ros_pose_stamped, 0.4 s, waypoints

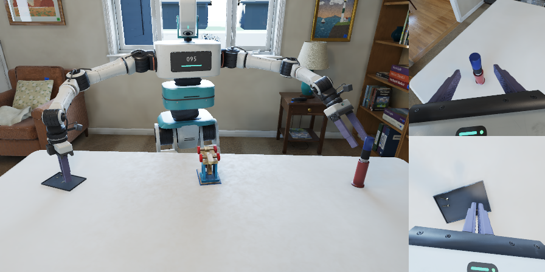R 452 -579 35, 0 0 -100, 86 51 0, 6. L 704 548 188, 63 33 -71, 46 -89 -1, 90. Base. Camera 1511 -280 642, -89 22 -40, 24 97 0
right_pose: {position: {x: 0.4523, y: -0.5788, z: 0.0350}, orientation: {x: 0.496, y: 0.868, z: 0.000, w: 0.002}}
right_gripper: {position: 0.0062}
left_pose: {position: {x: 0.7036, y: 0.5477, z: 0.1883}, orientation: {x: -0.899, y: -0.215, z: -0.371, w: 0.092}}
left_gripper: {position: 0.0902}
base: {forward: 0.0000, left: 0.0000, turn_left: 0.000}

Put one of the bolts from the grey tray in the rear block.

right_pose: {position: {x: 0.4694, y: -0.5109, z: 0.0750}, orientation: {x: 0.561, y: 0.823, z: 0.092, w: 0.004}}
right_gripper: {position: 0.0000}
left_pose: {position: {x: 0.7033, y: 0.5468, z: 0.1883}, orientation: {x: -0.899, y: -0.217, z: -0.371, w: 0.090}}
base: {forward: -0.0004, left: -0.0001, turn_left: 0.000}
